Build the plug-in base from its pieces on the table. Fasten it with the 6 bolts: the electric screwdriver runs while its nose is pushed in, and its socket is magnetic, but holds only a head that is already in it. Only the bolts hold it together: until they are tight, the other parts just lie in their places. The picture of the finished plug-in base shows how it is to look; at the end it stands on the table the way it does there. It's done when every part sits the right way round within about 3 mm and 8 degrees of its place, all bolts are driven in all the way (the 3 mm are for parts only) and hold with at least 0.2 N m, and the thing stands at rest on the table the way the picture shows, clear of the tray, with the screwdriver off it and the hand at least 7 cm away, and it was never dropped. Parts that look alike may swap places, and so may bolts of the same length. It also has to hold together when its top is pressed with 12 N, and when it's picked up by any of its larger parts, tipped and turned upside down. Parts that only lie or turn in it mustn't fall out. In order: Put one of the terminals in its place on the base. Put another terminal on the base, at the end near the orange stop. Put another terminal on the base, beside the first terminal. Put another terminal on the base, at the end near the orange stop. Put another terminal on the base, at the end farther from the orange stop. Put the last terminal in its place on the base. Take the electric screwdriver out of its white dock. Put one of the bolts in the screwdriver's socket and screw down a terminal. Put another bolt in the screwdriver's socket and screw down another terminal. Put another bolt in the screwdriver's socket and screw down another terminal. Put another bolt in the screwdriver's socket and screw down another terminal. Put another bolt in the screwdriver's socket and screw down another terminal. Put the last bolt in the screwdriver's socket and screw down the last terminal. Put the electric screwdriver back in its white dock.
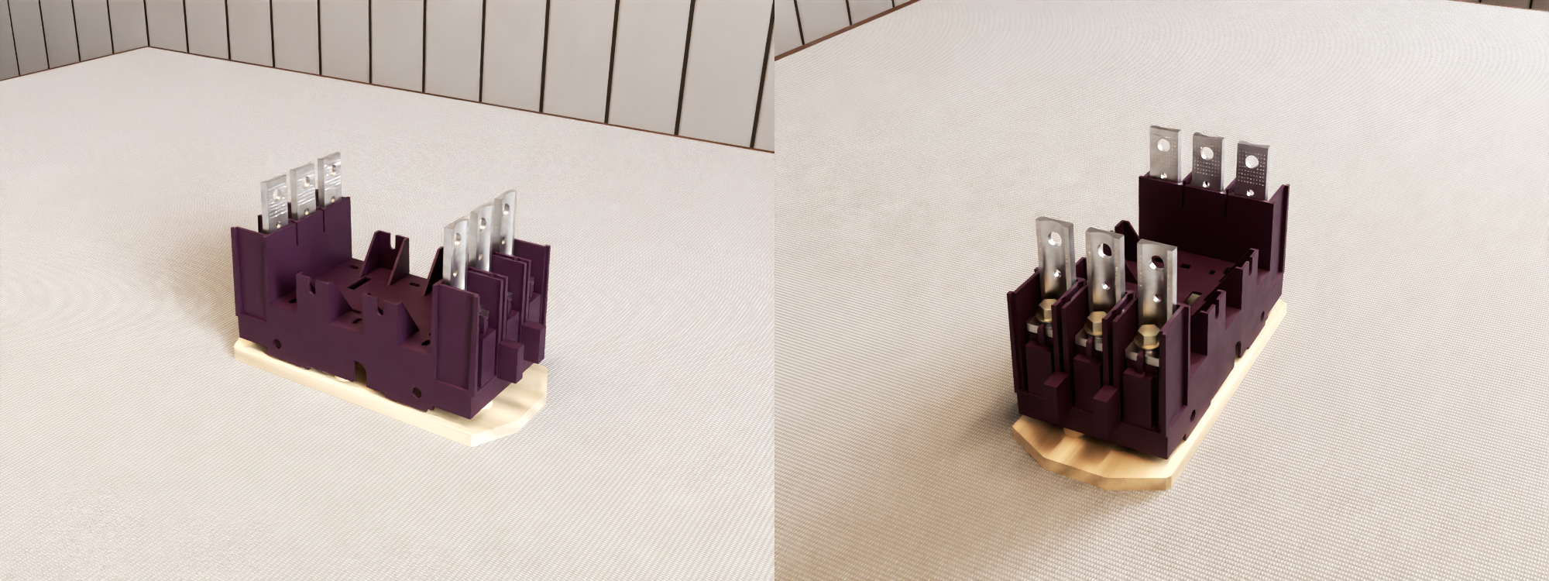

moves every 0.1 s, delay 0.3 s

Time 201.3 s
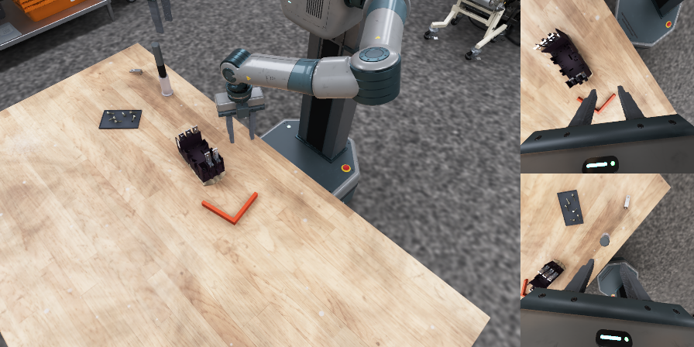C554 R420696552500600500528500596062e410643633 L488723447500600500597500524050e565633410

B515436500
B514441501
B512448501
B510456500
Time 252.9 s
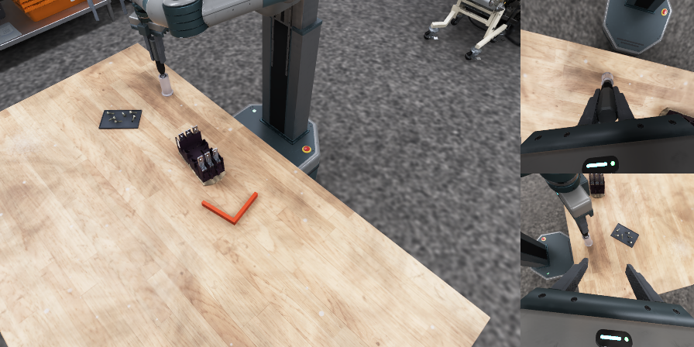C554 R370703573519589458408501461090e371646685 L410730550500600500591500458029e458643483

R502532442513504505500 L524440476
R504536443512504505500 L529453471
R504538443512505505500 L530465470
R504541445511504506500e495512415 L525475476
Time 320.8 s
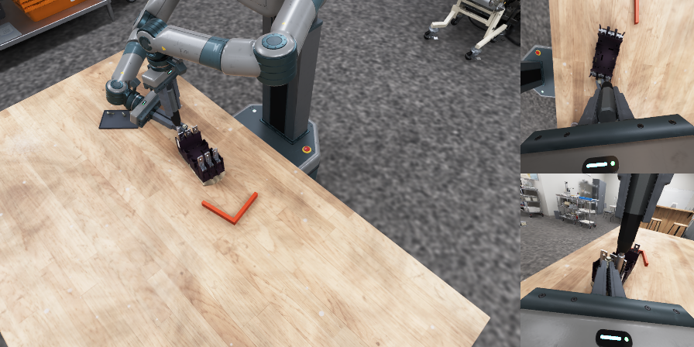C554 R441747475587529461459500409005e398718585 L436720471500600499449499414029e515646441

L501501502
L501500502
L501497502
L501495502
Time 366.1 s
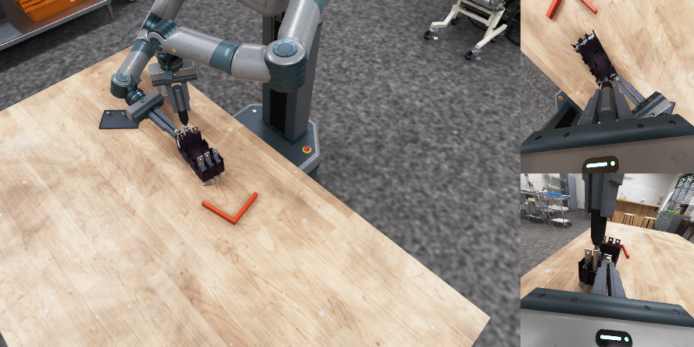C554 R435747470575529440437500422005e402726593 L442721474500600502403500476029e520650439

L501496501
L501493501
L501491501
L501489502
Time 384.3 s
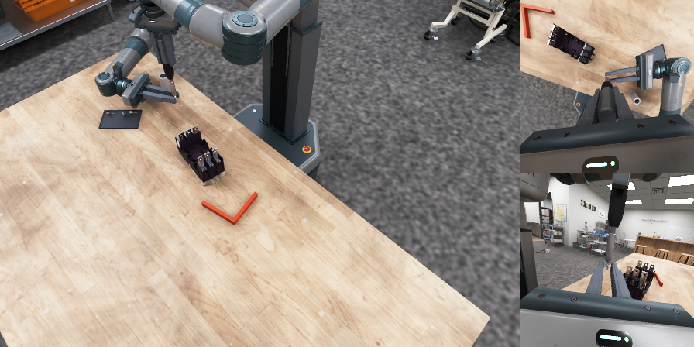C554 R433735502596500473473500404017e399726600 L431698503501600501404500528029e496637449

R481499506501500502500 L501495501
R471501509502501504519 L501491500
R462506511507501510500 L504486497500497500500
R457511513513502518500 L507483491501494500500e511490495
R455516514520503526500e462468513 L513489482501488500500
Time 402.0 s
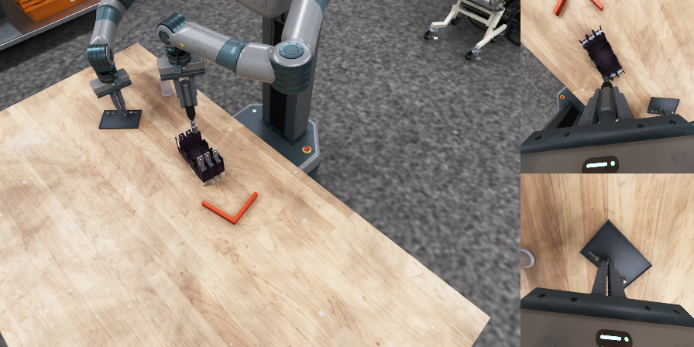C554 R372770519500600501419500442005e372697604 L448719477500600501403500476029e524650438

R533465480486496485500
R545471472482495479500 L500501501
R553475468478493476500 L500503501
R557478466476493475500 L500505501
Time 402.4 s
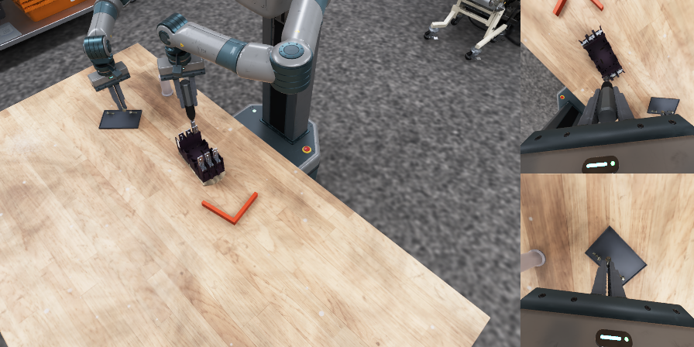C554 R375761517504600496419501441005e370694605 L448719477500600501403500476029e524650438

R558478465475493475500 L500506501
R558477466475494474500 L500506501
R559476466474494475500
R558476467474495475500 L500505501
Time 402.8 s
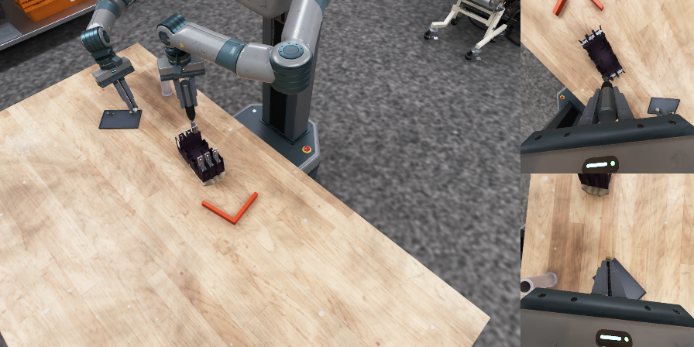C554 R391753507529592476425506434005e371697608 L448720477500600501403500476029e524650438

R556475467473495476500
R555475468473495476500 L501505501
R554475469473496476500
R551481470476497479500e543543489 L501505501
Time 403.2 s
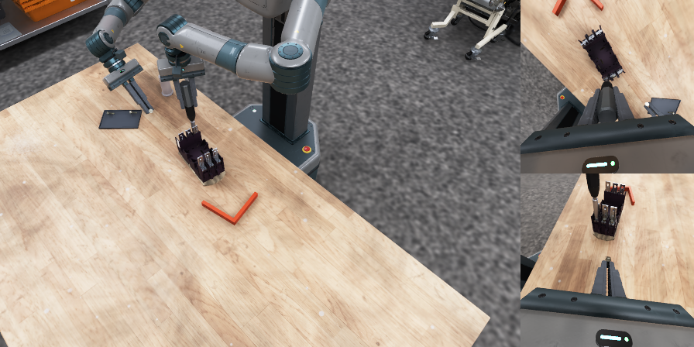C554 R409746497554572456431507428005e377707611 L448720477500600501403500476029e523651439

R548488470479498482500 L501505501
R543500471485499487500 L501505501
R537511473
R531517477 L501505501
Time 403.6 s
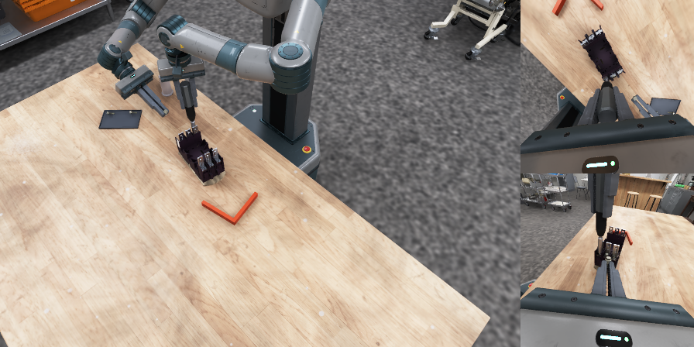C554 R426740487570542443436503423005e387719610 L448720478500600501403500476029e523651439

R526518481499500499500 L500505501
R518515486
R511512491 L500505501
R505509496
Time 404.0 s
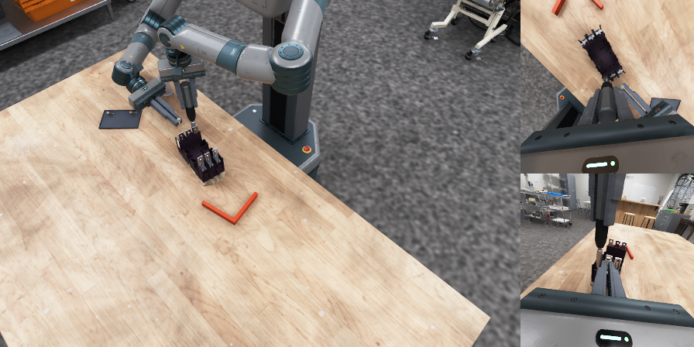C554 R437742478574530440437501422005e398728604 L448721477500600501403500476029e524651438

R503507499 L501505502
hold
hold
L500505501
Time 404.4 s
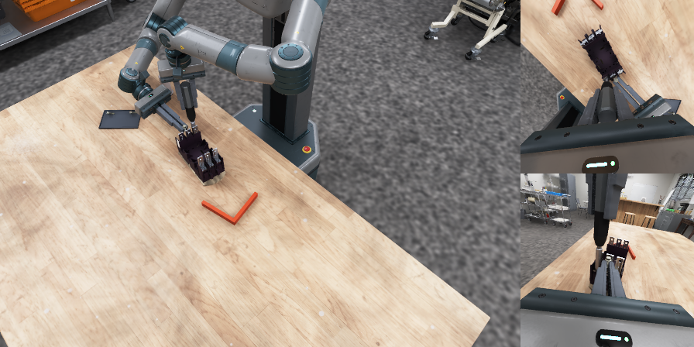C554 R441747475574530440437500422005e402729600 L448721477500600501403500476029e523651439

L500505501501500500500
hold
L500504501
hold
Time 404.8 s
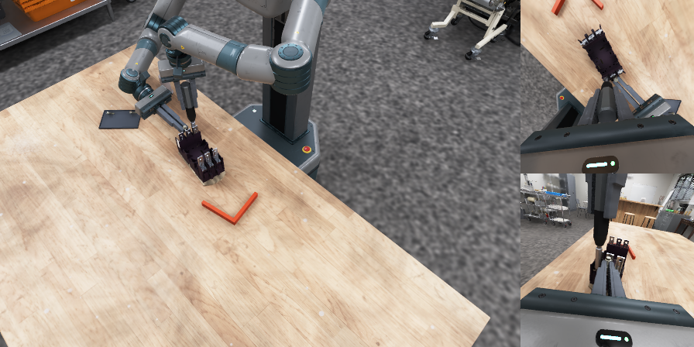C554 R441747475574529440437500423005e402730600 L448721478500600501403500476029e524651439

hold
hold
hold
hold
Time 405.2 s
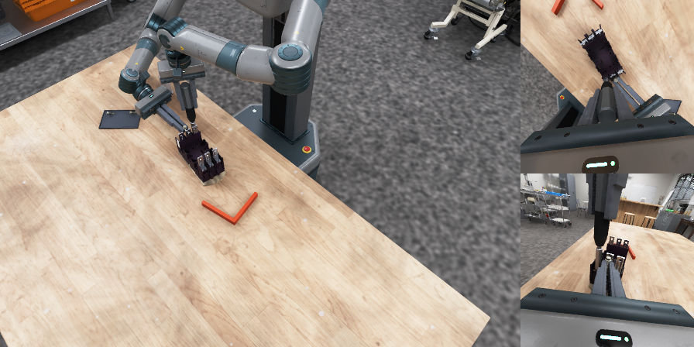C554 R441747475574529440437500423005e402730600 L448722477500600502403501475029e523651439

hold
L501502502
L501500502
L501499501
L501497501
hold
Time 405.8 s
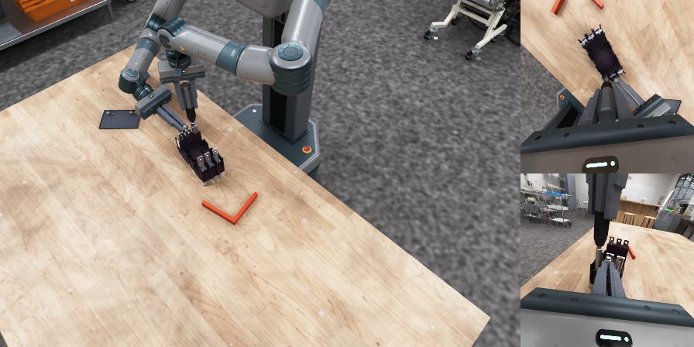C554 R441747475574529440437500423005e402730600 L448722477500600501403500476029e524652439

hold
L501499501
hold
hold
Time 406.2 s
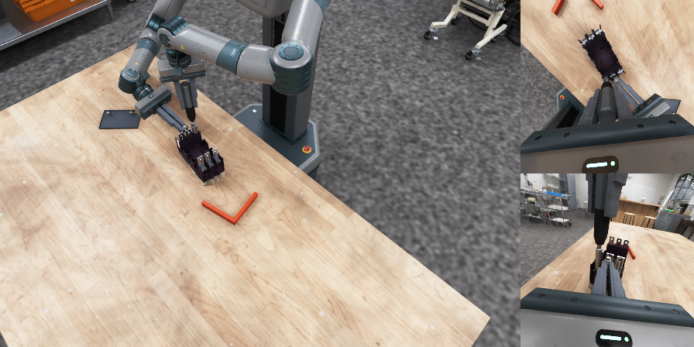C554 R441747475574529440437500423005e402730600 L448721477500600501403500476029e524651438

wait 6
L500499501
L500497501
L500495501
L500492501
L500489501
L500489501
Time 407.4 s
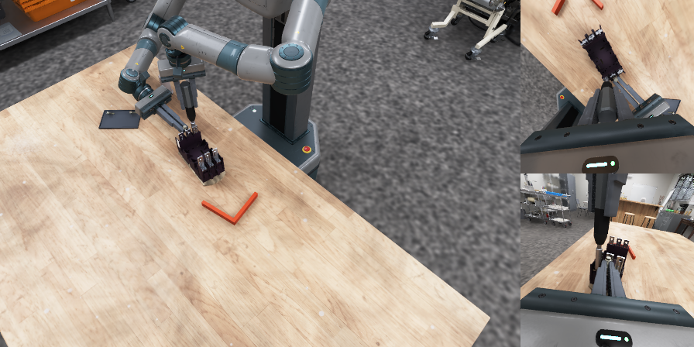C554 R441747475574529440437500422005e402730600 L448721477500600502403500476029e524651438

L500491501
hold
L501496501
hold
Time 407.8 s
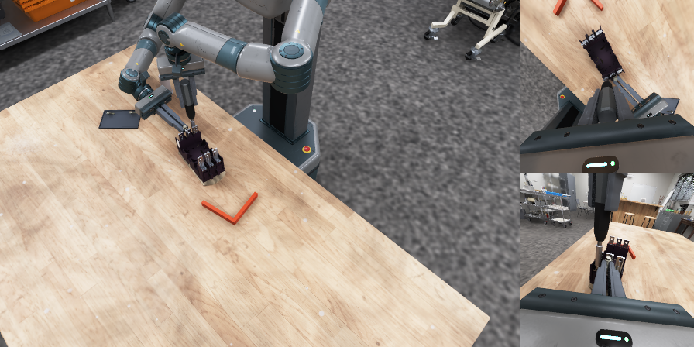C554 R441747475574529440437500422005e402730600 L448718477500600502403500476029e524650438

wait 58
R501501501 L500498501
R498499502 L500494501
R495496505 L500488501
R489490510 L500477501
R482483517500500500500 L500465502
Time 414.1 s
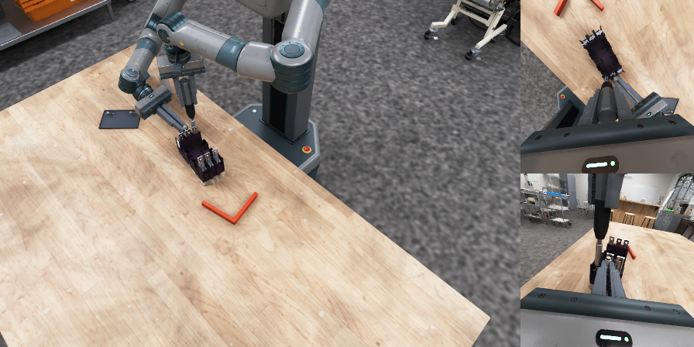C554 R441747475574529440437500422005e402730600 L448718477500600502403500476029e524649438

R472476523499499499500 L497453503500503500500
R464473525497498497500 L493446503500508500500
R458479516494495492500 L481452504500519500500e479473506
R457487504490492486500 L470464505500528500500
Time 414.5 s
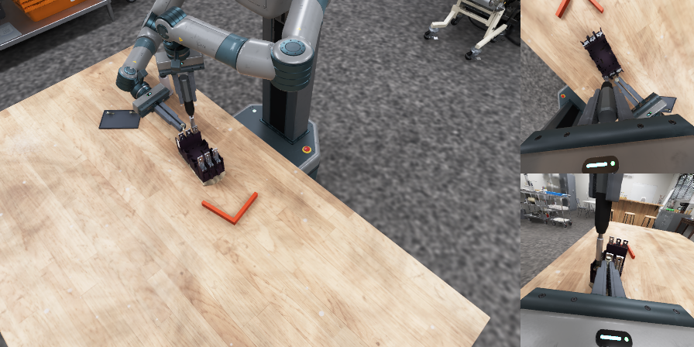C554 R438745477574530440437501423005e400729602 L448713477500600502403500476029e524647438

R462497492488490483500 L461477505500536500500
R471503486488491483500 L457487504500539500500
R487504484490493487500 L458492503500538500500
R502502484493496491500 L462494504499536501500
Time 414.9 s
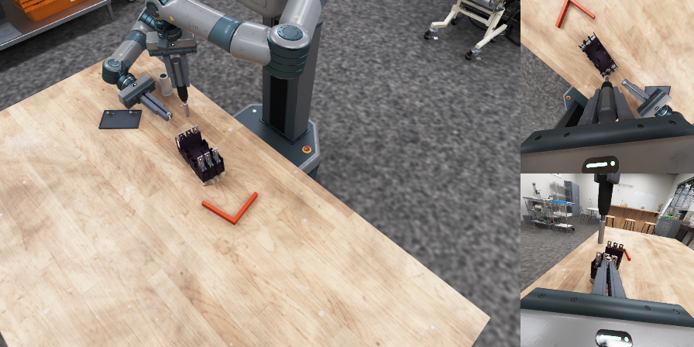C554 R426738483578522442440501420005e396726604 L443698478500600502400500491029e519639440

R511500487 L470497504499530501500
R512500490 L477502503499524501500
L486506501500515501500
R505500498 L492509500
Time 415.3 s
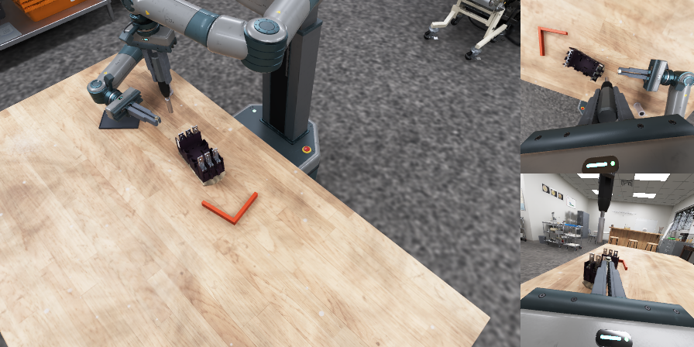C554 R419740478585502448447501415005e400722588 L430695479502600502405501532029e507638444

hold
hold
hold
L501499502
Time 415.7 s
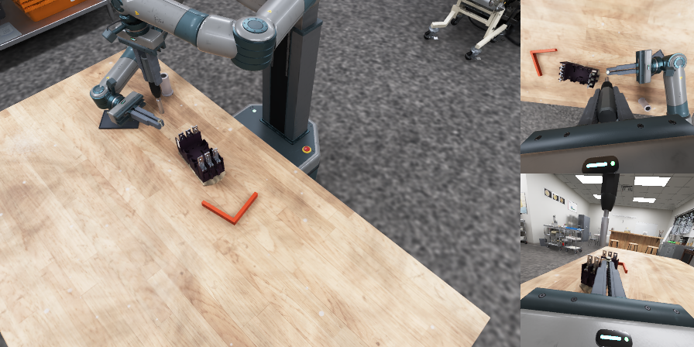C554 R422740475585500448448500415005e402721585 L424697479501600502414500551029e501639446

hold
hold
L501498501
R501498501
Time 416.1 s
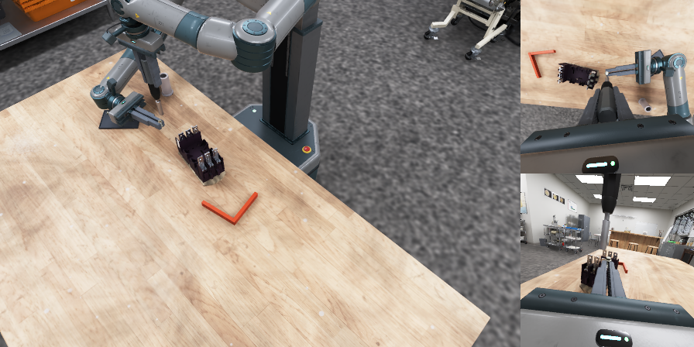C554 R422740475585500448448500415005e402722585 L424698479501600502414500552029e501640446

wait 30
R501499501500500500509
R502498503
R504496505
R506493508500500500509
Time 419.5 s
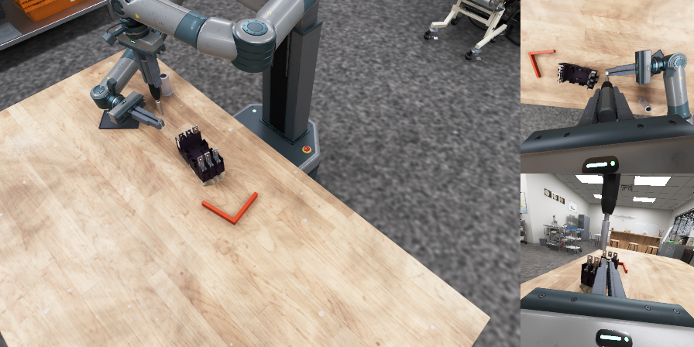C554 R422740475585500448448500415005e402722585 L424698479501600502414500551029e501640446

R508491510
R508490509
R506489507499499500509
R504489504
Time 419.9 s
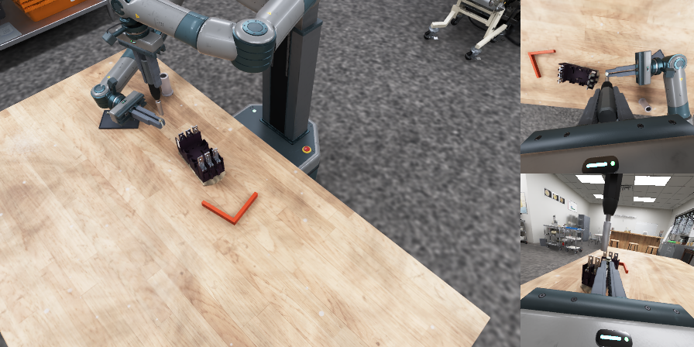C554 R423739476585500448448500415006e402723587 L424698479501600502414500552029e501640446

R502490502
R501491501500500500500
R500490501
R500490501
